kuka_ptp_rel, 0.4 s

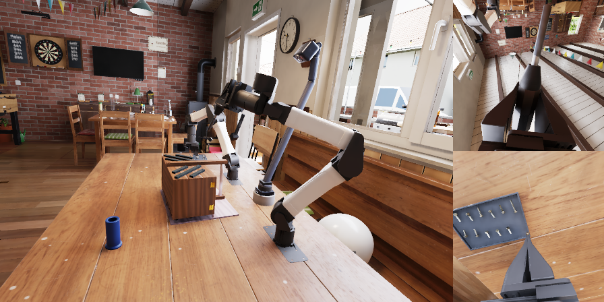R joints -62 34 78 70 88 -56, 213 -653 44, 1 4 -100, 9 99 4, 0. L joints 37 -39 113 5 59 -8, 249 55 439, 36 -92 17, 89 39 24, 34. Camera 474 923 483, -28 -93 -24, -96 27 7

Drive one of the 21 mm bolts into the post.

R: PTP_REL {A1 -2.36, A2 1.99, A3 1.88, A4 -5.46, A5 1.74, A6 -4.05}
L: GRIP(24.3)
